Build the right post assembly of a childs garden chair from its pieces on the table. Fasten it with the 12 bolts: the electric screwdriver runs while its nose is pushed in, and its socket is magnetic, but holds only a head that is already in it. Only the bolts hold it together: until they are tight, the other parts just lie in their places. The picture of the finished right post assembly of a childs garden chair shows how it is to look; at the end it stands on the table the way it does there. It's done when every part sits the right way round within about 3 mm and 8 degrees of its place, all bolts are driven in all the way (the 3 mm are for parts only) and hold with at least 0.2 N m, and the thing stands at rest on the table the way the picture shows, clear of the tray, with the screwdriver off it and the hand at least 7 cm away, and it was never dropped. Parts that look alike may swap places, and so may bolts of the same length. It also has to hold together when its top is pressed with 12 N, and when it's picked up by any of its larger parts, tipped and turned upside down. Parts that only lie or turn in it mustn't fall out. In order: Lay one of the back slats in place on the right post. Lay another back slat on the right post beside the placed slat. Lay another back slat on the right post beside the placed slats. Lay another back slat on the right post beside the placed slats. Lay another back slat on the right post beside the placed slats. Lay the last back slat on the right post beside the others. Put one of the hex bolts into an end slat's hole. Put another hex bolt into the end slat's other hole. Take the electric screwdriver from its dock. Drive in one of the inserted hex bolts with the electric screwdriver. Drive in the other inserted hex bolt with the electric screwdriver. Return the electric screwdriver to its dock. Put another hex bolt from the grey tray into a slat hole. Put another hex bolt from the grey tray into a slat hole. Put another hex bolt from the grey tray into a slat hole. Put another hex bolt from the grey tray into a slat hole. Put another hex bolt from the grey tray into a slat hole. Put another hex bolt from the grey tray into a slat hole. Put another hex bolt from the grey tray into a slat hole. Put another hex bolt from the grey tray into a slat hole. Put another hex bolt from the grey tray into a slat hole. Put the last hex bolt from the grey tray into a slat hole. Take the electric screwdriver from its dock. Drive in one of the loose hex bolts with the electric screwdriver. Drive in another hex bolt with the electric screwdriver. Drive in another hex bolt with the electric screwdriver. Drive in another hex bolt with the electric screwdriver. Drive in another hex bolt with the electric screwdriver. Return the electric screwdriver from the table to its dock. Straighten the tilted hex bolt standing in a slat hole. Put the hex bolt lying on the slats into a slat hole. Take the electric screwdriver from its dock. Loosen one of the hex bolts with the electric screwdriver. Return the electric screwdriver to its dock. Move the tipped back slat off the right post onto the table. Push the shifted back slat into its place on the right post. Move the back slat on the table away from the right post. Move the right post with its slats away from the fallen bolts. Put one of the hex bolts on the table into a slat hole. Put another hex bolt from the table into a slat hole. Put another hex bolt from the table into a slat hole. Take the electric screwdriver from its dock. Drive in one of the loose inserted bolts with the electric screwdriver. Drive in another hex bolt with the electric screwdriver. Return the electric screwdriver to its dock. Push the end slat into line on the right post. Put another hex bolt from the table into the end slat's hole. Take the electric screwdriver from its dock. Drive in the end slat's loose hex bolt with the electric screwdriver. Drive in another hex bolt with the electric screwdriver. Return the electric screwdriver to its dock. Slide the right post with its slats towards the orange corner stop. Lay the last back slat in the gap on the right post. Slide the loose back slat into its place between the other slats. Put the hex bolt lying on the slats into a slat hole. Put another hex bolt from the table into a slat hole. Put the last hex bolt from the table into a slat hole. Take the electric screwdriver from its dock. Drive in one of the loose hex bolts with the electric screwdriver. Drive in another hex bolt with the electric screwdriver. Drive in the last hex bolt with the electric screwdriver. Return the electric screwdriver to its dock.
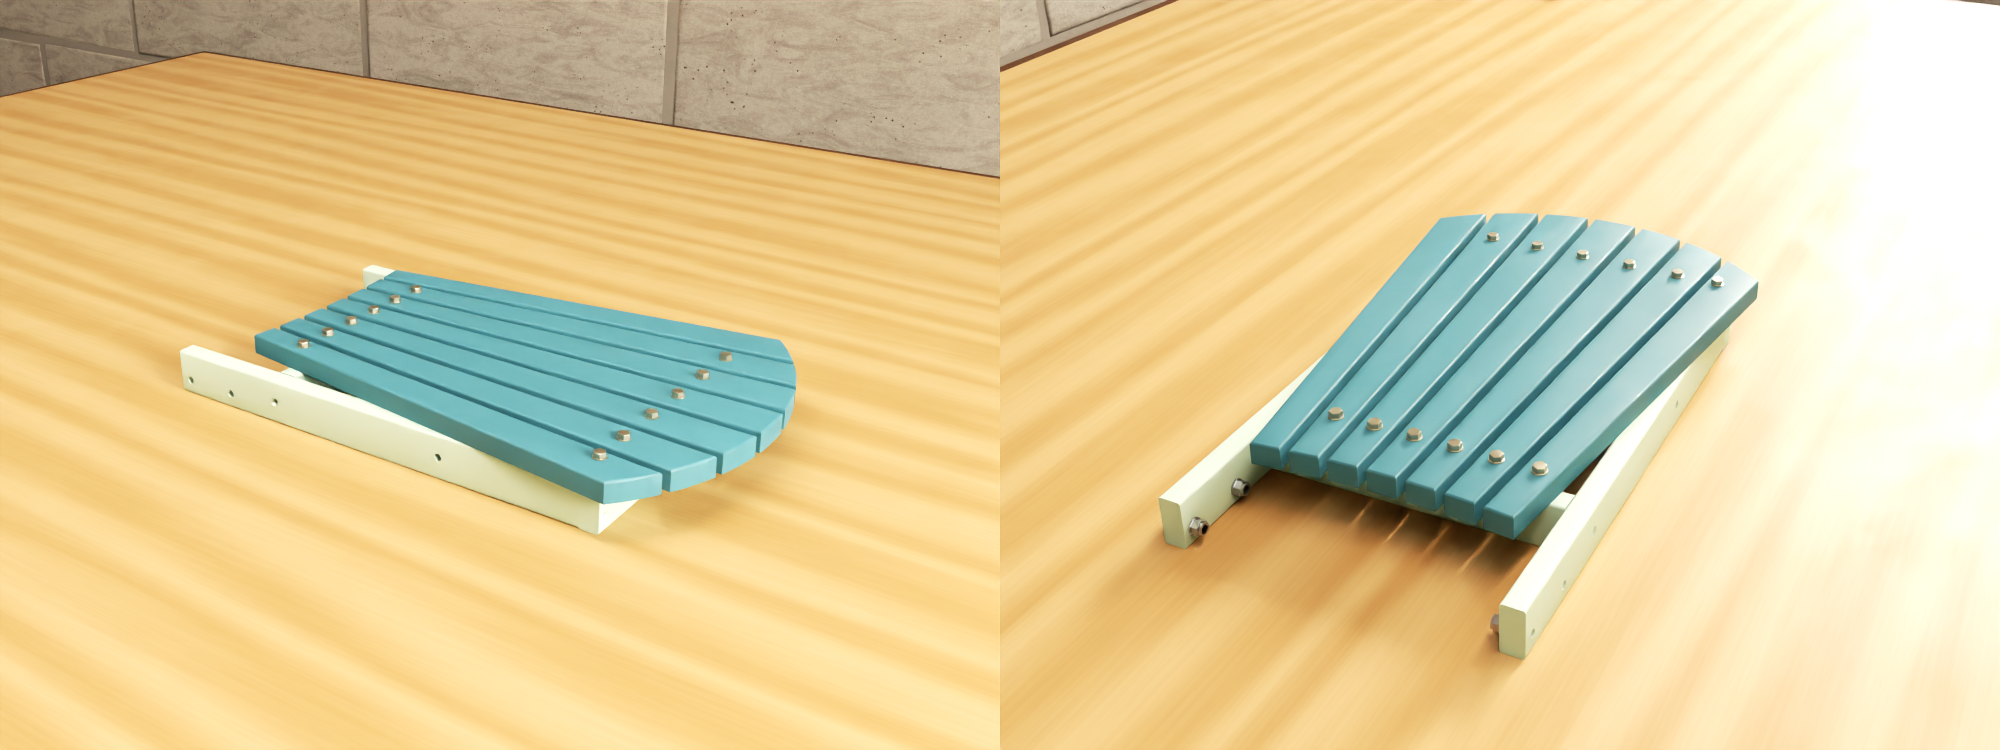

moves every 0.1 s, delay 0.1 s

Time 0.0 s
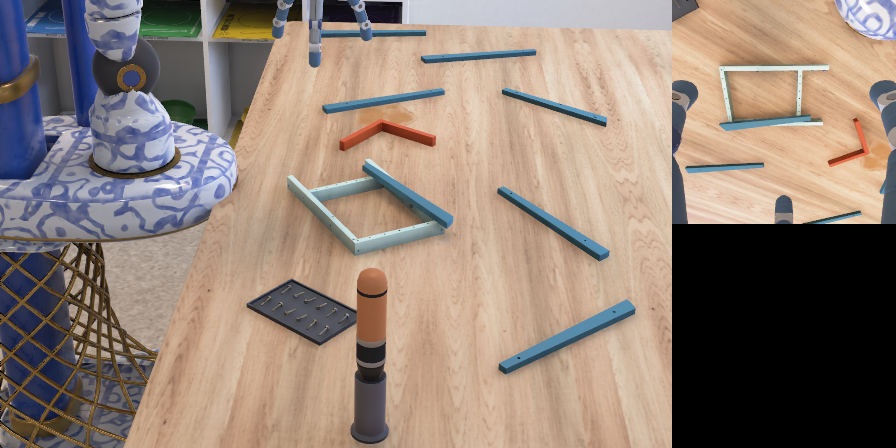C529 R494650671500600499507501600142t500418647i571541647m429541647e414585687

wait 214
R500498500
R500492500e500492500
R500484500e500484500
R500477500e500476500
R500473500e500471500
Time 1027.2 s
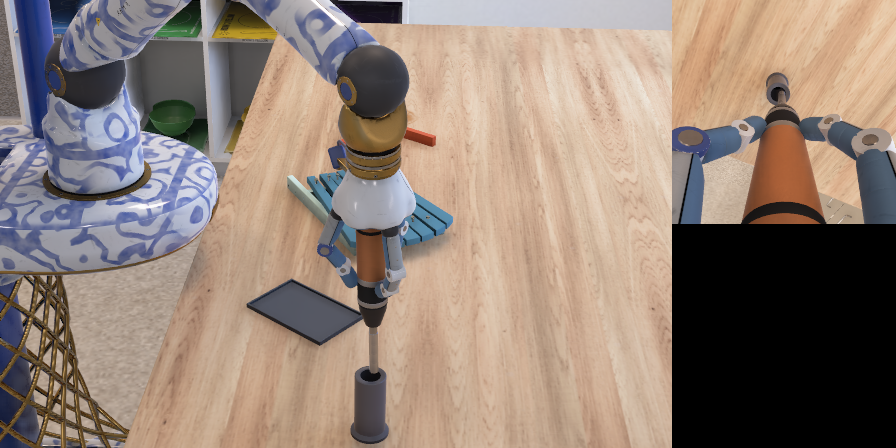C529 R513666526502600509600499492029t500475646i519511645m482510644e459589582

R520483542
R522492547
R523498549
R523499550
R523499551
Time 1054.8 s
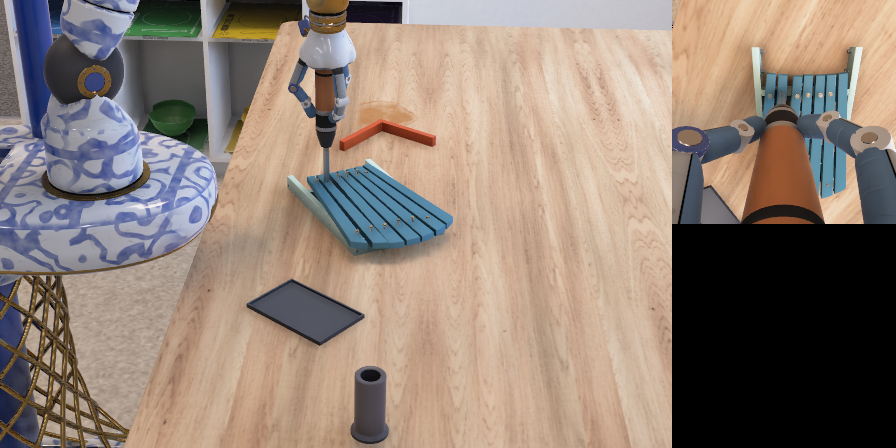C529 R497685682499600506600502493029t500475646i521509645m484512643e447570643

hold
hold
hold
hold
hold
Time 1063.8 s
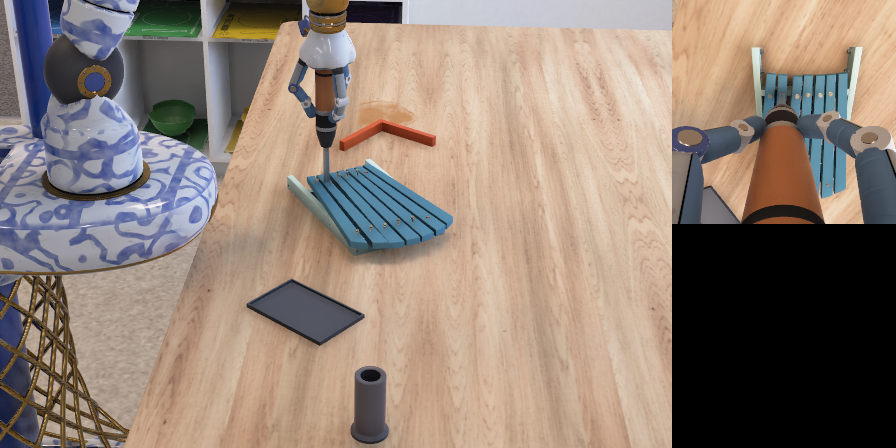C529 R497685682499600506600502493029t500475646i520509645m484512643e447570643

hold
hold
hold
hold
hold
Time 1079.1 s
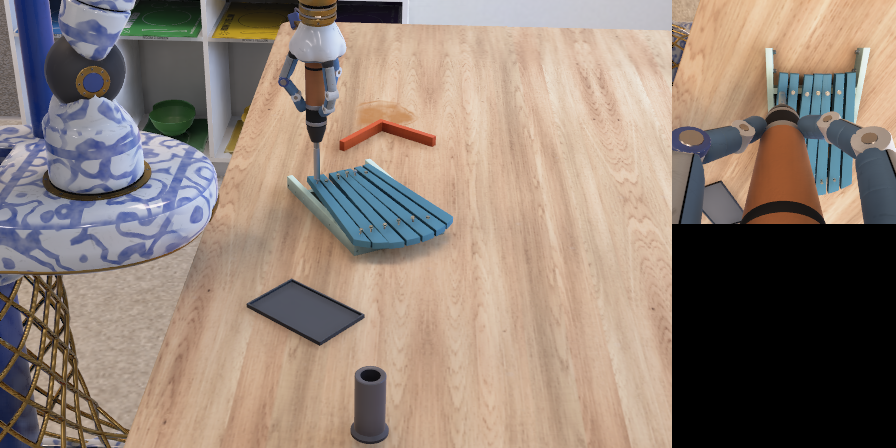C529 R493682680498600506600502493029t500476646i520509645m483512644e442568639

hold
hold
hold
hold
hold
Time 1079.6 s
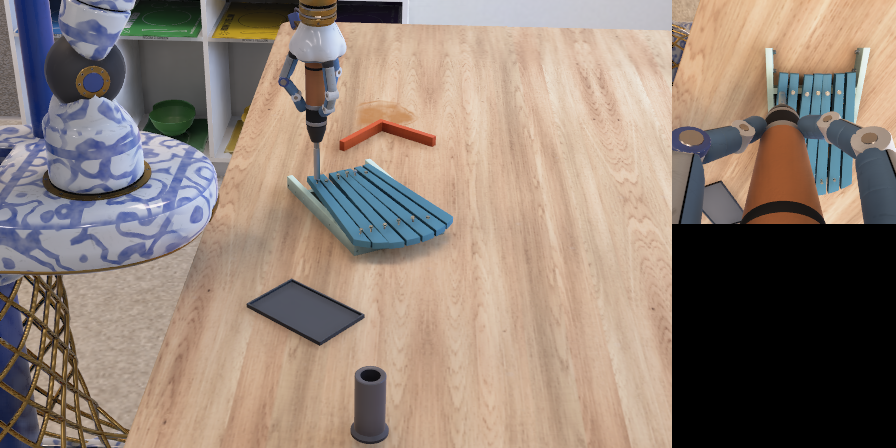C529 R493682680498600506600502493029t500476646i520509645m483512644e442568639

hold
hold
hold
hold
hold
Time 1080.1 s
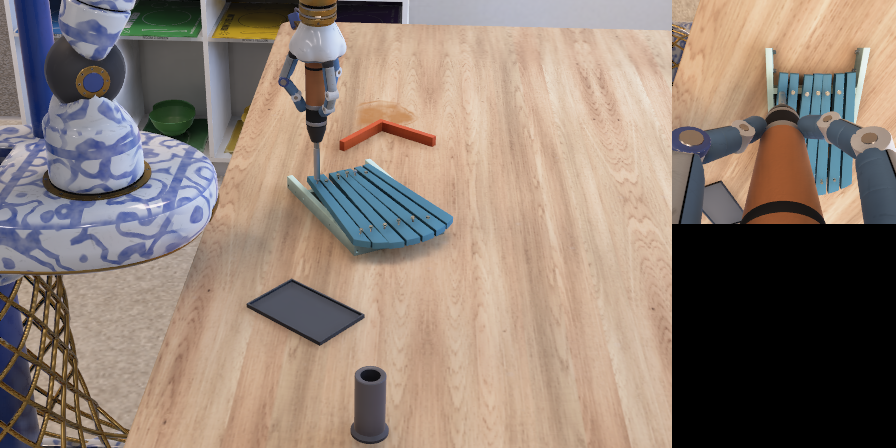C529 R493682680498600506600502493029t500476646i520509645m483512644e442568639

hold
hold
hold
Ri476486485
hold
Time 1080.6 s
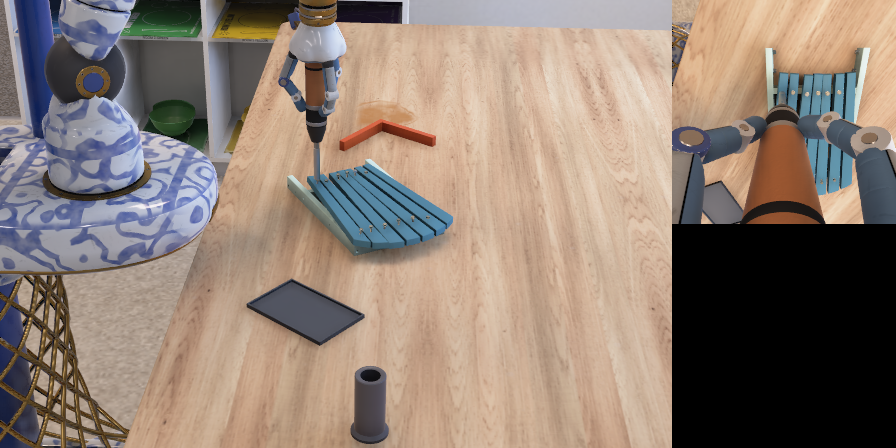C529 R493682680498600506600502493029t500476646i520509645m484512644e442568639

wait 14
Ri475487485
R499499500
R498499499
hold
hold
hold
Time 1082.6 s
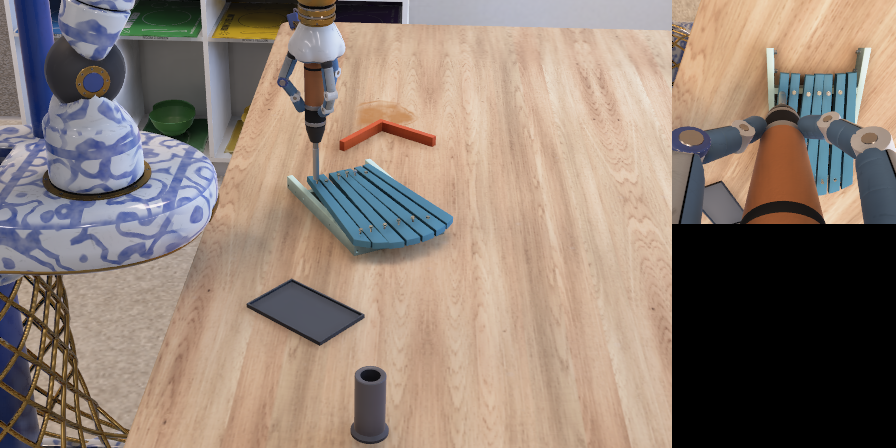C529 R492682680498600506600502493029t500476646i520509645m483512644e442568639

hold
Ri476486485
hold
Rm521485486
hold
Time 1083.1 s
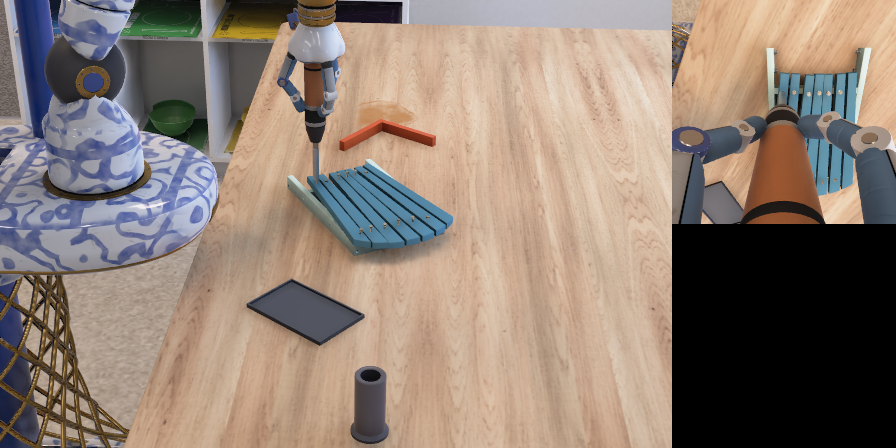C529 R492682680498600506600502493029t500476646i520509645m484512644e442568639

hold
R500501500
R500504500
R499505500
R499505500
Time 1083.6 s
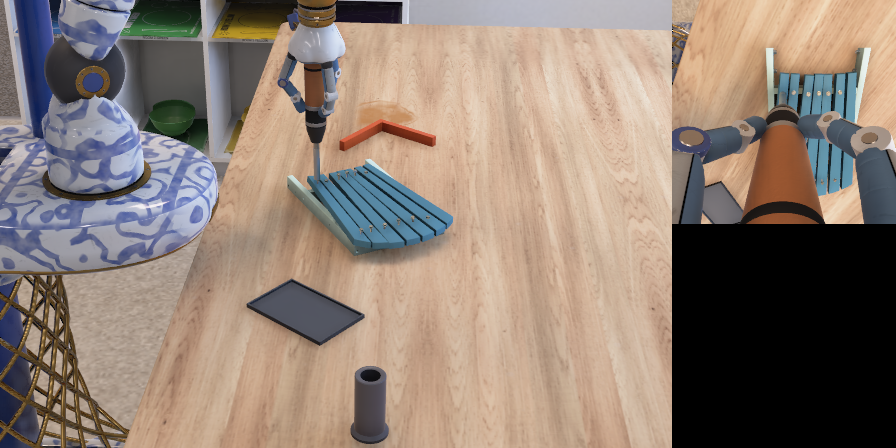C529 R493682680498600506600502493029t500476646i521509645m484513644e442568639

R499504500
R499505500
R499505500m520484486
Ri475486485
R498505499m520483486
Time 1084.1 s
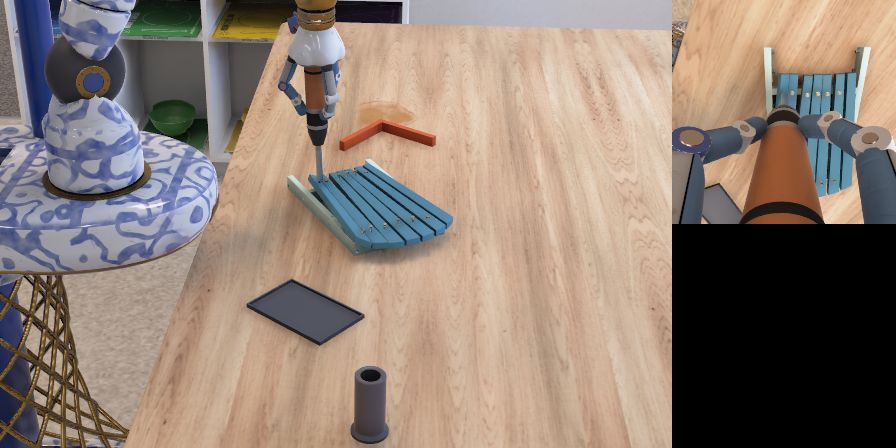C529 R493683680500600506600501493029t500476645i521509645m484514644e443568640

R498506499
hold
R498506500
Ri474487485
hold
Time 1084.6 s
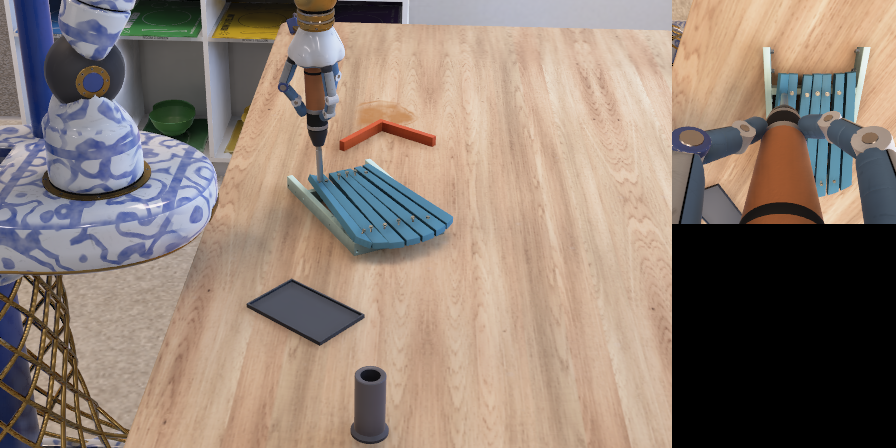C529 R493684680500600506600500493029t500477645i521509645m484514644e443568640

hold
hold
hold
hold
R498505499m520482486
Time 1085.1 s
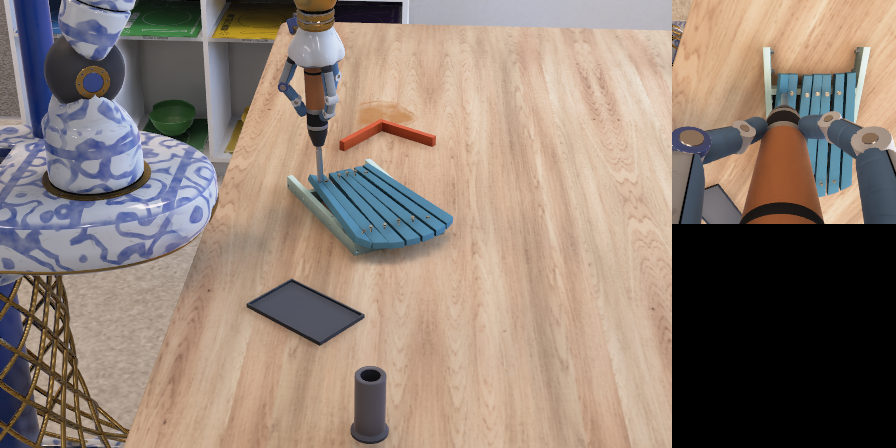C529 R493684680500600506600500493029t500477645i521510645m484514644e443568640

R498501500
R498497500
R498495500
R498495500
R499497500
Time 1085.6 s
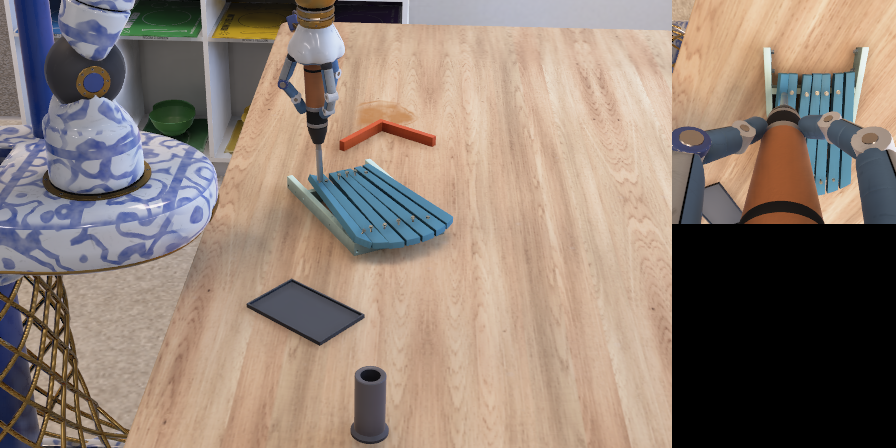C529 R492682680500600506600501493029t500476645i520510645m484513644e442567639

R500498500
Ri476487485m521484485
hold
hold
hold
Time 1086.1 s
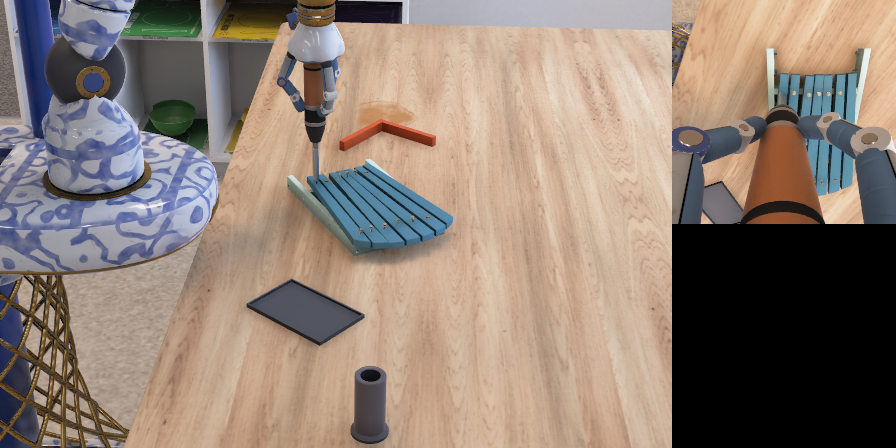C529 R492682680498600506600502493029t500476646i520509645m483512644e442568639

hold
hold
hold
hold
Rm521485485
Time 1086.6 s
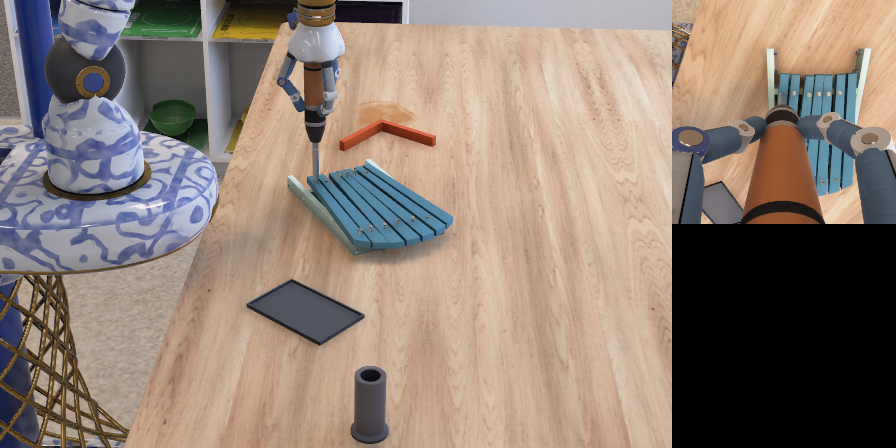C529 R492682680498600506600502493029t500476646i520509645m483512644e442568639

hold
hold
hold
hold
hold
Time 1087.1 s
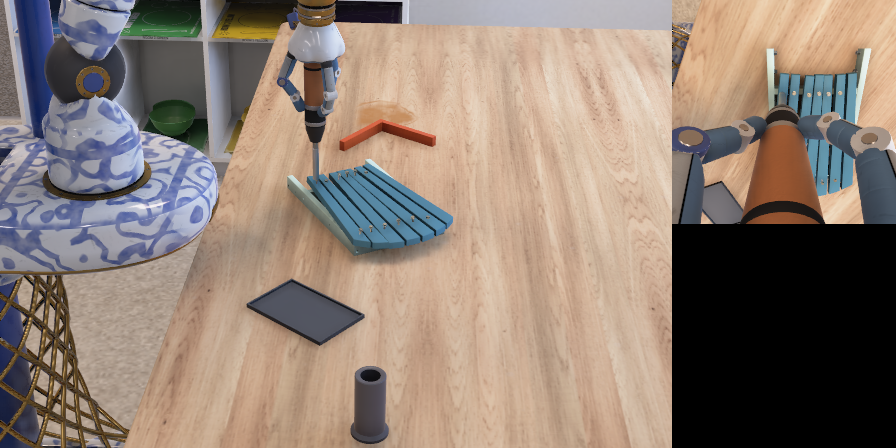C529 R492682680498600506600502493029t500476646i520509645m483512644e442568639

Ri476486485
hold
hold
Ri476487485
hold
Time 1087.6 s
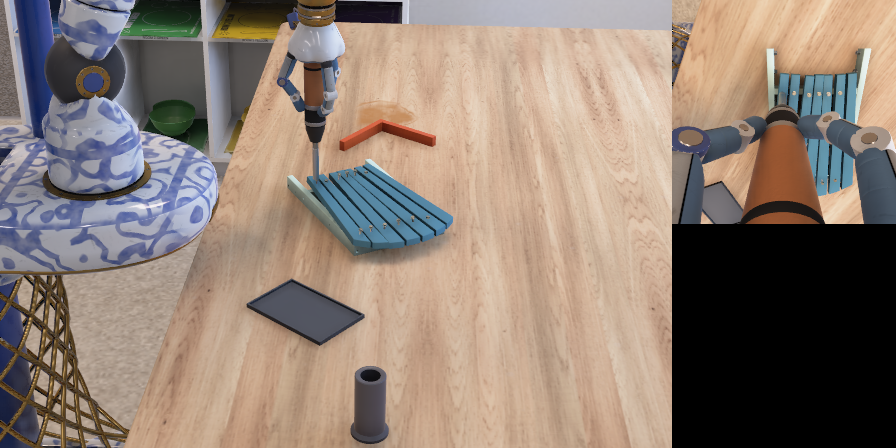C529 R492682680498600506600502493029t500476646i520509645m483512644e442568639

hold
hold
hold
hold
Rm521485485
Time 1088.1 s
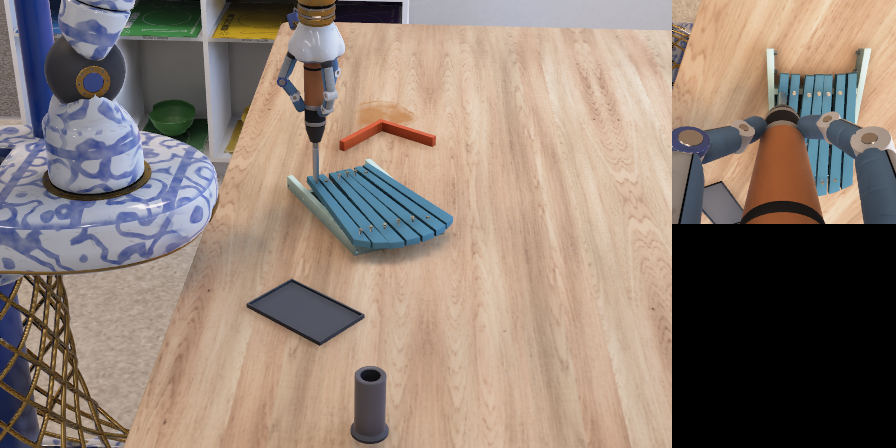C529 R492682680498600506600502493029t500476646i520509645m483512644e442568639

hold
hold
hold
hold
hold
hold
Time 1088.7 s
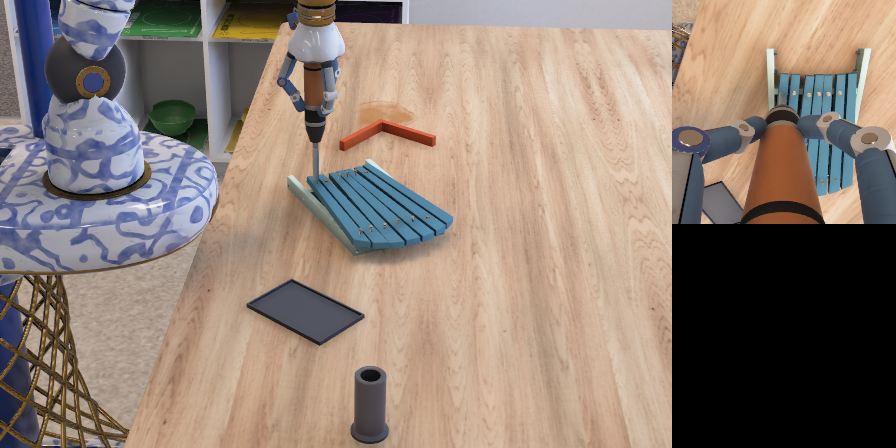C529 R492682680498600506600502493029t500476646i520509645m483512644e442568639

hold
hold
hold
hold
hold
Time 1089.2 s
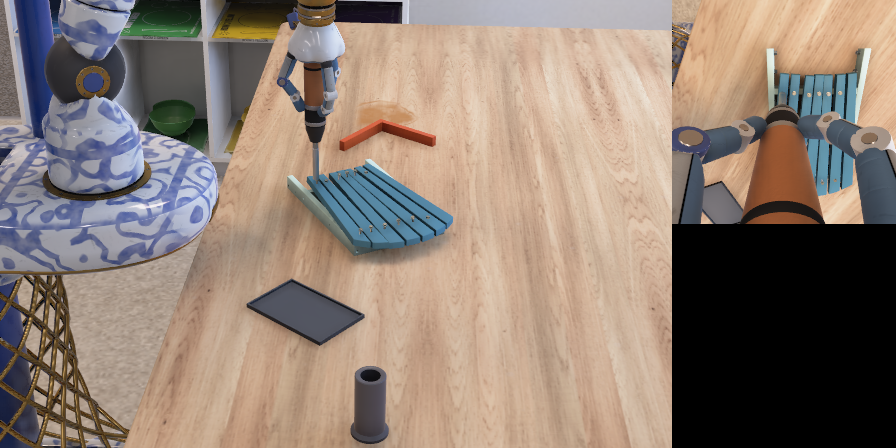C529 R492682680498600506600502493029t500476646i520509645m483512644e442568639

hold
hold
hold
hold
hold
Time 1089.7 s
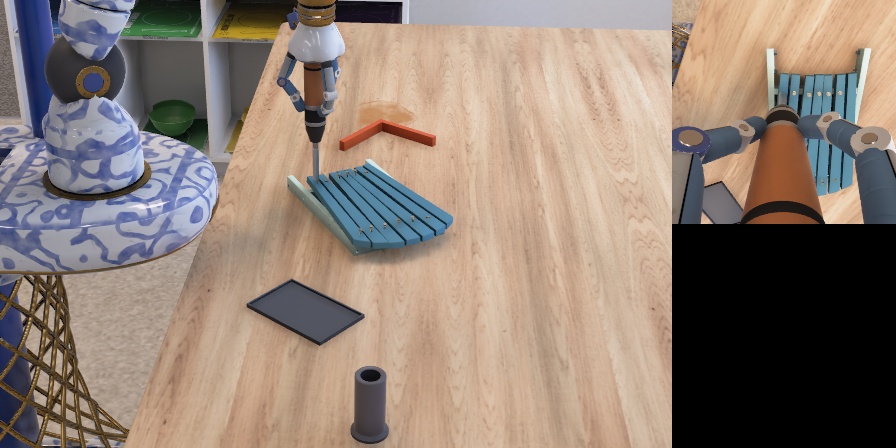C529 R492682680498600506600502493029t500476646i520509645m483512644e442568639

Ri476486485
hold
hold
hold
hold
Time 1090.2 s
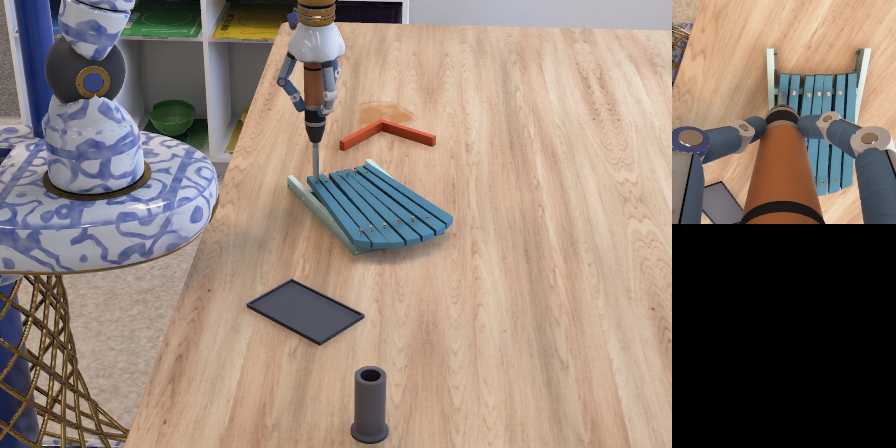C529 R492682680498600506600502493029t500476646i520509645m483512644e442568639

hold
hold
hold
hold
hold
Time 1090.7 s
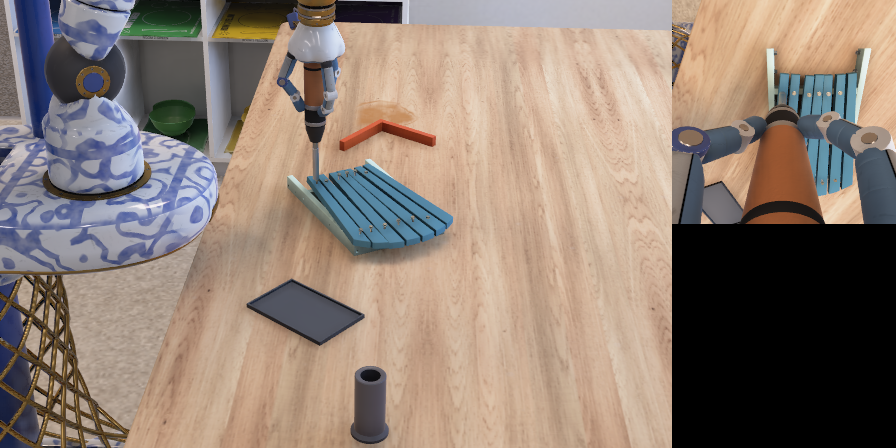C529 R492682680498600506600502493029t500476646i520509645m483512644e442568639

hold
Ri476487485
hold
hold
hold
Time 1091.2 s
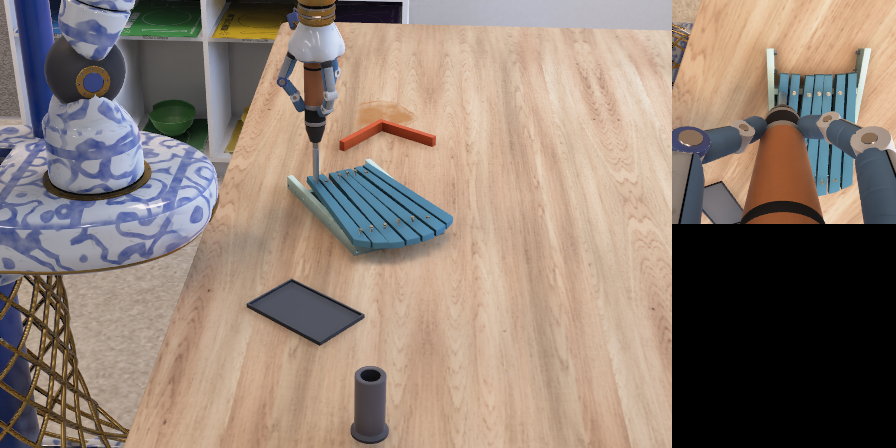C529 R492682680498600506600502493029t500476646i520509645m483512644e442568639

hold
hold
hold
hold
hold
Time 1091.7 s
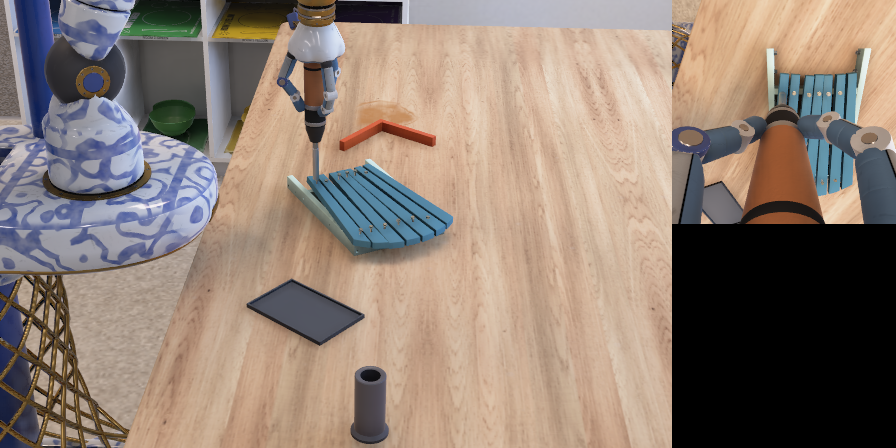C529 R492682680498600506600502493029t500476646i520509645m483512644e442568639

hold
hold
hold
hold
hold
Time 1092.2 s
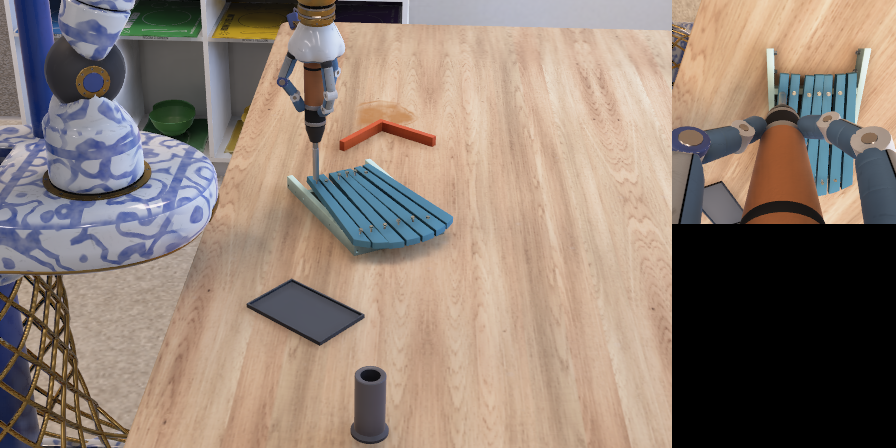C529 R492682680498600506600502493029t500476646i520509645m483512644e442568639

hold
Rm522485485
hold
hold
hold
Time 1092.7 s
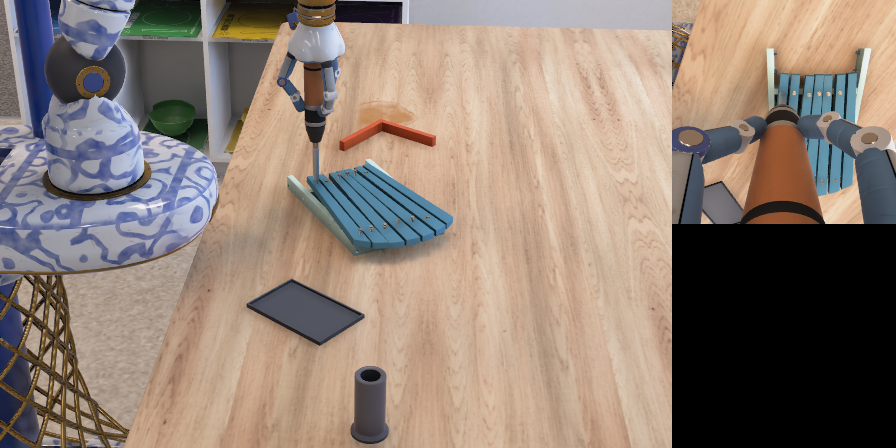C529 R492682680498600506600502493029t500476646i520509645m484513644e442568639

hold
hold
hold
hold
hold
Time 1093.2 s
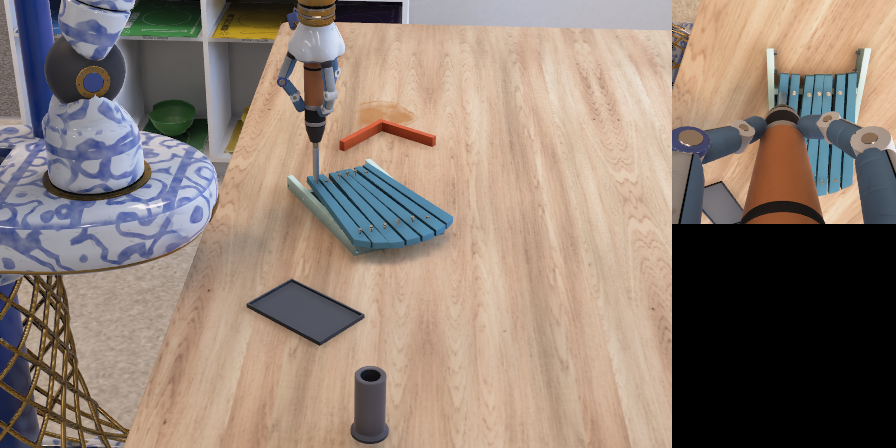C529 R492682680498600506600502493029t500476646i520509645m484513644e442568639

hold
hold
hold
R500500500
R500502500
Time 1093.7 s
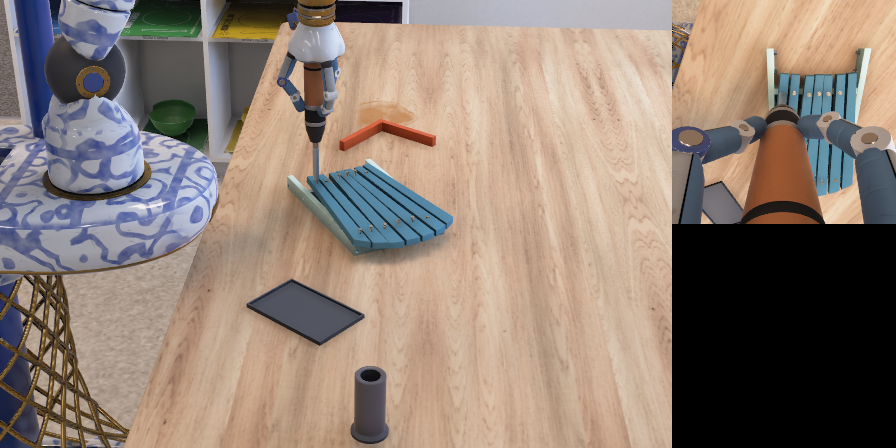C529 R492682680498600506600502493029t500476646i520509645m484513644e442568639

R500504500
R499505500m521484485
R499505500
hold
R499505500
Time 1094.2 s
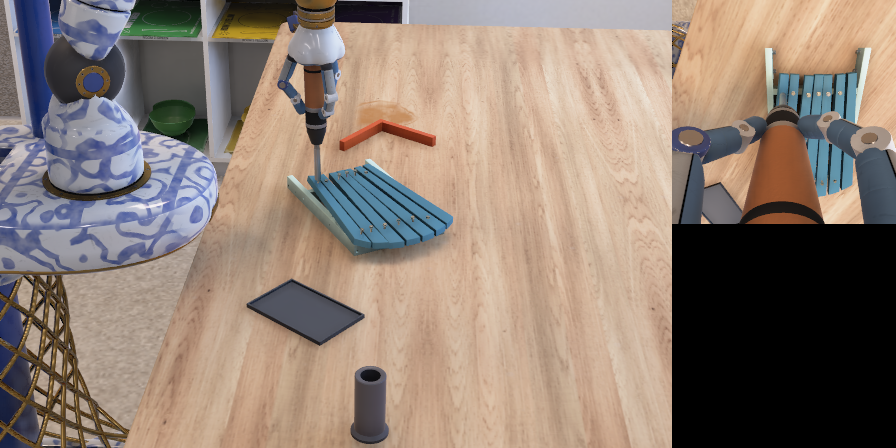C529 R493683680499600506600501493029t500476645i520509645m484513644e443568640

R499505499t499519491
R498505499t499519491i475486485
R498505499
R498505500
R498506500m520482485
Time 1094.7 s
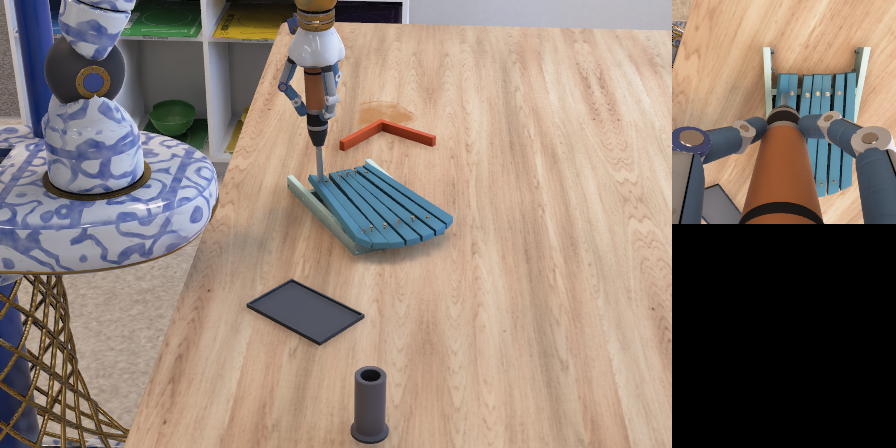C529 R493684680500600506600501493029t500476645i521509645m484514644e443568640

Ri475487485
hold
hold
hold
hold
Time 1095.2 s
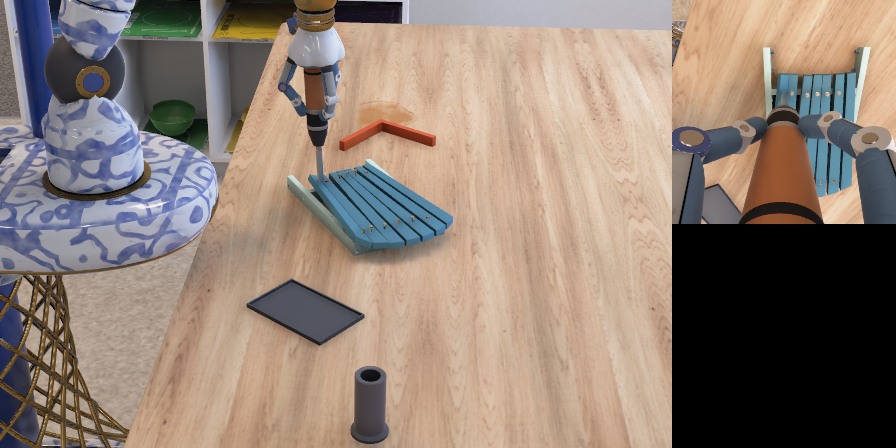C529 R493684680500600506600500493029t500477645i521509645m484514644e443568640

hold
hold
R498507500
R498510500
R498511499500500502500t500520490i474488484m519485487
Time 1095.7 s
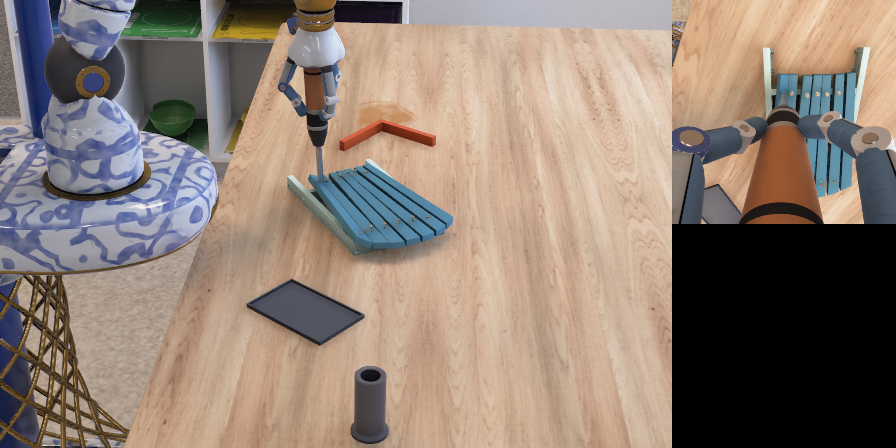C529 R493684680500600506600500493029t500477645i521509645m484513643e443568640

R499512499i474488485
R499513500
hold
hold
R499514499i475487485
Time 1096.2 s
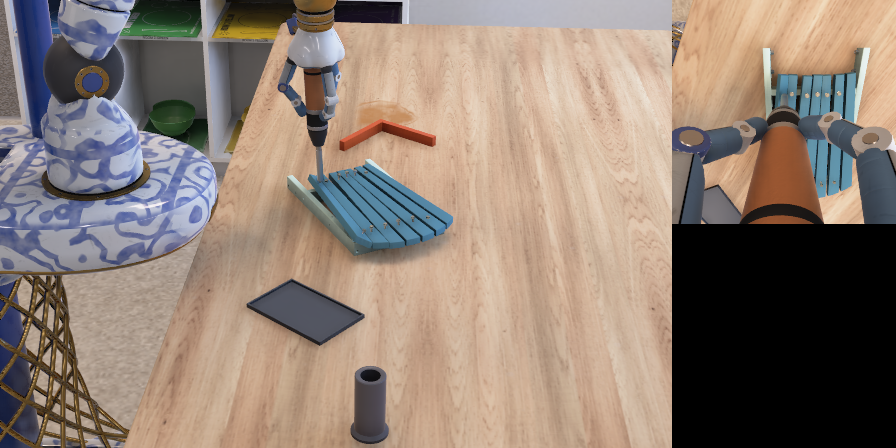C529 R493684680500600507600500493029t500477645i520510645m484514643e443568640

hold
hold
hold
R498513500
hold
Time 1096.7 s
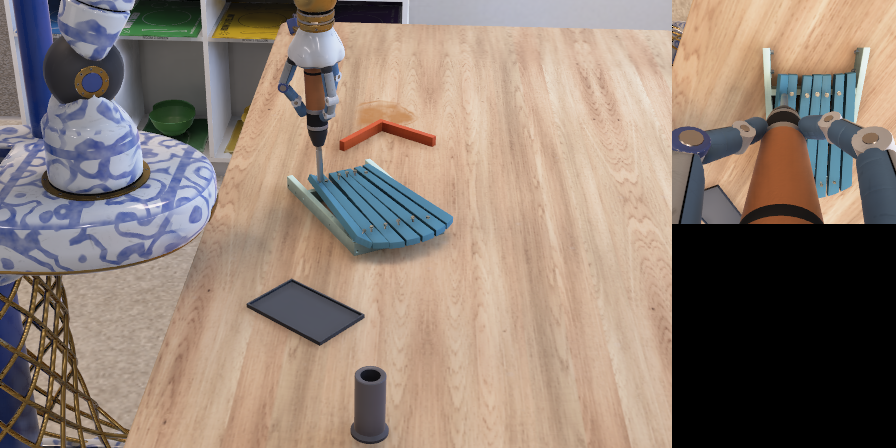C529 R493684680500600507600501493029t500477645i520510645m484514643e443568640

R499514500
hold
hold
hold
hold
